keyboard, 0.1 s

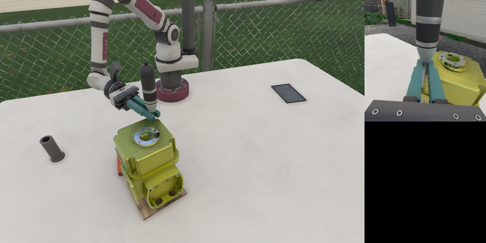R -93 355 442, 78 15 -61, -62 -1 -79, 10. Camera 561, -2 65 76, 100 4 0

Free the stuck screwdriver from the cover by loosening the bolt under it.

> w1 q3 x10
